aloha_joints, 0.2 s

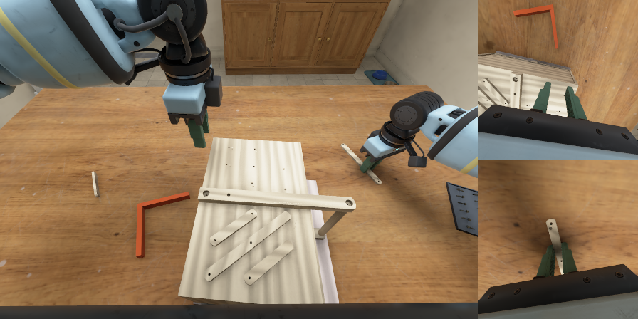R joints 96 54 -73 84 77 -85 7, 559 -388 13, 0 0 -100, -35 94 0, 14. L joints 127 24 -82 99 -82 99 162, 484 70 226, 1 -1 -100, 100 -9 1, 29. Torso joints 362. Base. Camera 205 0 497, 62 0 -78, -1 -100 0
[2.224, 0.414, -1.426, 1.736, -1.429, 1.735, 2.824, 0.26, 1.681, 0.949, -1.280, 1.462, 1.339, -1.486, 0.131, 0.13, 0.362, 0.000, 0.000, 0.000]

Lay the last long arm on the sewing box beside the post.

[2.218, 0.419, -1.417, 1.724, -1.418, 1.732, 2.810, 0.26, 1.685, 0.951, -1.278, 1.466, 1.340, -1.492, 0.132, 0.00, 0.362, 0.000, 0.000, 0.000]
